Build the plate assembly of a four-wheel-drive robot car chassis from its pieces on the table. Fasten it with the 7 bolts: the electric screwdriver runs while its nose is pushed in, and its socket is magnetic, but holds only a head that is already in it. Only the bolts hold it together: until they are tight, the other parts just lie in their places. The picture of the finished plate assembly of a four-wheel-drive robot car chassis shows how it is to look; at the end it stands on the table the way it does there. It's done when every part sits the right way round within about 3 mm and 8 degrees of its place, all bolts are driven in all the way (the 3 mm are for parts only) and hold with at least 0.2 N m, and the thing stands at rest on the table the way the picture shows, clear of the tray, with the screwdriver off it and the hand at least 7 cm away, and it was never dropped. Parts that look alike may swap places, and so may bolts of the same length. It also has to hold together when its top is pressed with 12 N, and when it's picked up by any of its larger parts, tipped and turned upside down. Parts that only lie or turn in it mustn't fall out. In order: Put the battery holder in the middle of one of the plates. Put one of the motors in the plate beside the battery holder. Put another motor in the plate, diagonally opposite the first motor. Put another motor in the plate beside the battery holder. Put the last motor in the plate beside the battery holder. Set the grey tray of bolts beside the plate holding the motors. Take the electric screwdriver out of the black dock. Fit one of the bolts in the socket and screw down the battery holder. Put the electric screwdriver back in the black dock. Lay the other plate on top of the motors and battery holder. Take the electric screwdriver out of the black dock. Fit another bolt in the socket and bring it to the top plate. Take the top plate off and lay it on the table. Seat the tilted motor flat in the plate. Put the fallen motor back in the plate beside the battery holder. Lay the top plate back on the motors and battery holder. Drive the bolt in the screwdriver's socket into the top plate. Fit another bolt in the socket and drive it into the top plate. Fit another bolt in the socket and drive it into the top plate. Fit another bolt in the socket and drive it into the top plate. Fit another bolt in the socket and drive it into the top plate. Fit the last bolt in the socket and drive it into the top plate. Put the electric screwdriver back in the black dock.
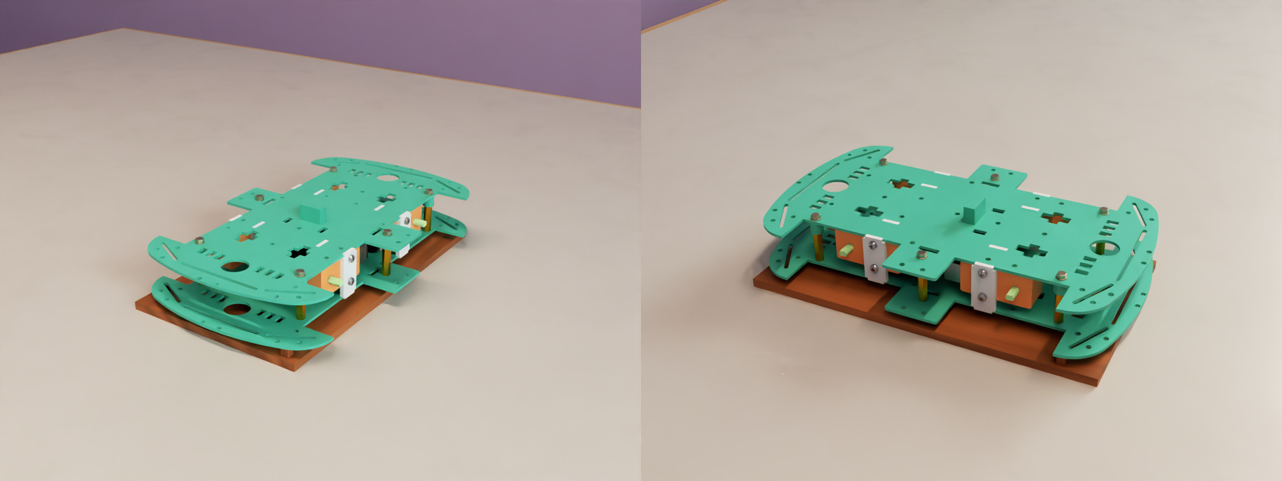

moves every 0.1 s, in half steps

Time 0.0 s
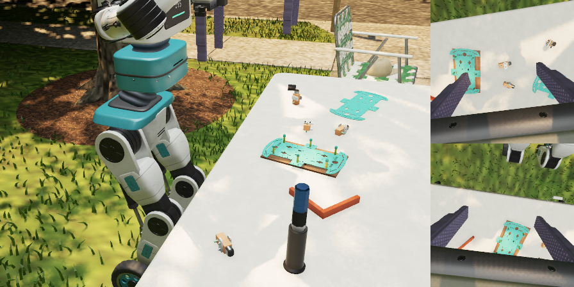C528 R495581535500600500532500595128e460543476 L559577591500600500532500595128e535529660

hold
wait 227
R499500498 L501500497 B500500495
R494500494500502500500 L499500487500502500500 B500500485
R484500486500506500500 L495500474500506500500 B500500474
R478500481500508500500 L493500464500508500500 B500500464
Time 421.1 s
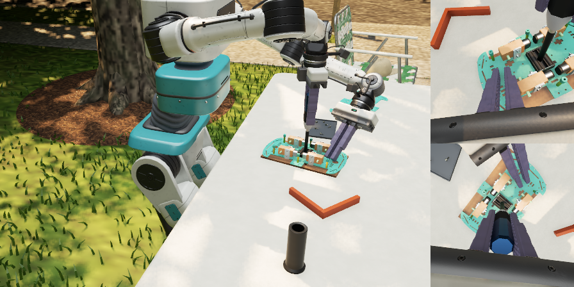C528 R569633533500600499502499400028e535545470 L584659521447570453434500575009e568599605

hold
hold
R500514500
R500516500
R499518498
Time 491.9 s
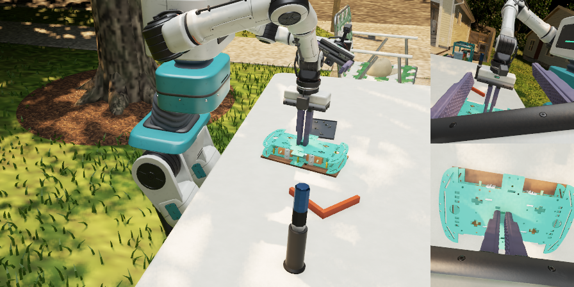C528 R566653534500600500586500449009e538538483 L586597572455491411420461545113e552596668

R501498502
R502498503
R500498504
R497498502
R497498499
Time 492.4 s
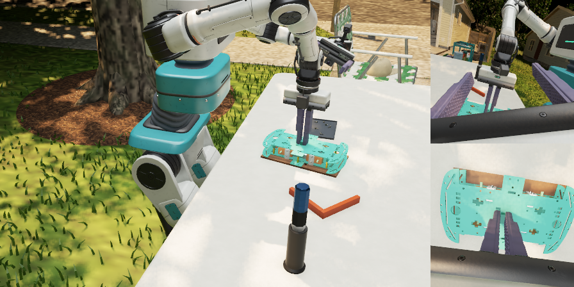C528 R565652534500600500586500449009e538538483 L586597572455491411420461545113e552596668

R503500493
R501500494
R496500500
R497500499
R502500496
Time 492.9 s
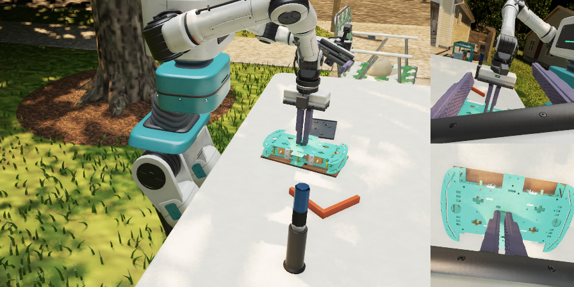C528 R565652534500600500586500449009e538537482 L586597572455491411420461545113e552596668

hold
R498502504
R498500504
R504500500
R506500501
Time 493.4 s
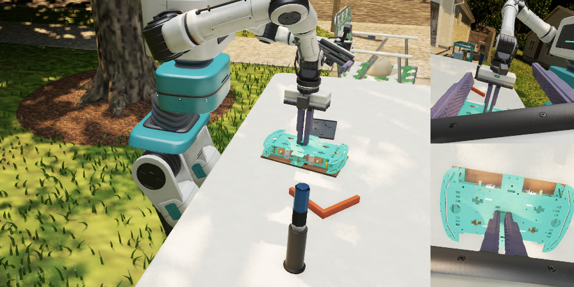C528 R566652534500600500586500449009e538538482 L586597572455491411420461545113e552596668

R499500506
hold
R504500500
R503502498
R496502500
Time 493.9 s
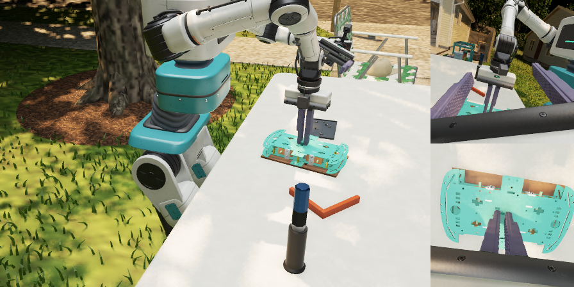C528 R566653534500600500586500449009e538538483 L586597572455491411420461545113e552596668

hold
R502500496
hold
R501502497
R497504499
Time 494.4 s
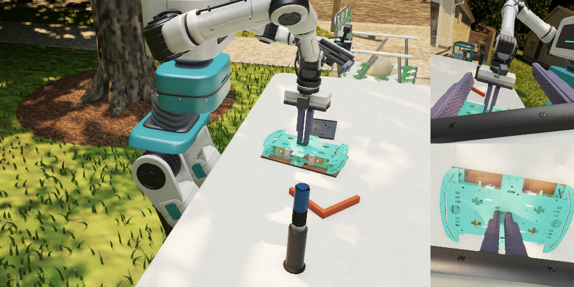C528 R566653534500600500586500449009e538538482 L586597572455491411420461545113e552596668

R498508501
R498508501
R500504500
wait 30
R500504500500500500508
R500502500
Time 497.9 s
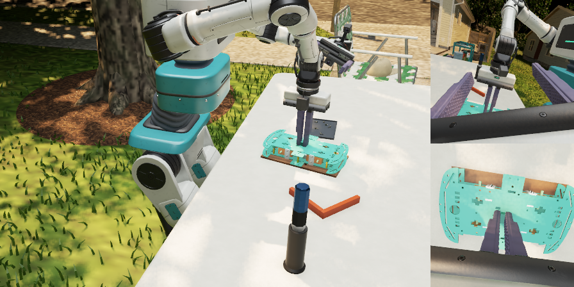C528 R566653534500600500586500449009e538538483 L586597572455491411420461545113e552596668

R500498500
R500488500
R498478501
R498468501
R502462499
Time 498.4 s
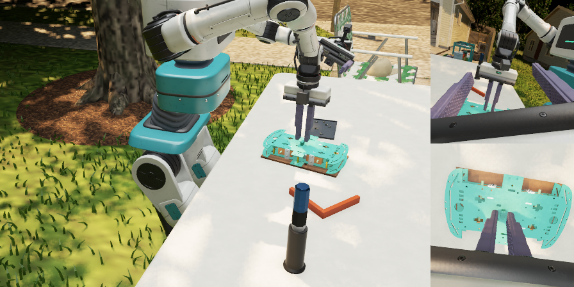C528 R565649534500600500586500449017e537536482 L586597572455491411420461545113e552596668

R502454499
R500450500
R501460497
R499476498
R500490500
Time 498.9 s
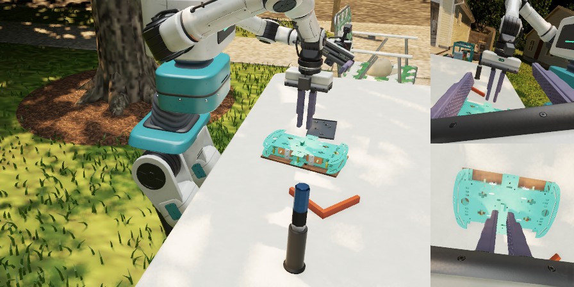C528 R565638534500600500586500449017e534530479 L586597572455491411420461545113e552596668

hold
hold
R500500500
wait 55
R500500500500500500540 L500500500500500500460
R500494496500502500540e494490499 L500500500501500494460
R497484488500506500540 L500502500506500487460
